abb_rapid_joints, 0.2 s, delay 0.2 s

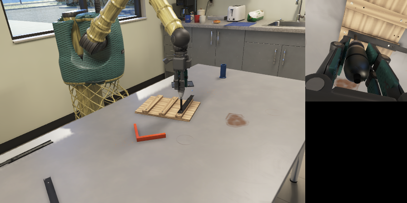R joints 139 7 -37 94 25 -51 -37, 701 -587 932, 0 2 -100, 21 98 1, 33. Torso joints 529. Base. Camera 831 -1717 1374, -22 88 -42, 98 21 -6
MoveAbsJ [138.6,7.0,-36.5,94.0,25.3,-51.0,-37.3], vmax, fine, tool0;
g_MoveTo 32.7;
Set_torso [529.2];
Set_base [0.0,0.0,0.0];

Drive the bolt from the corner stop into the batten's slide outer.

MoveAbsJ [138.4,7.0,-36.5,94.1,25.6,-50.8,-37.0], vmax, fine, tool0;
g_MoveTo 23.3;
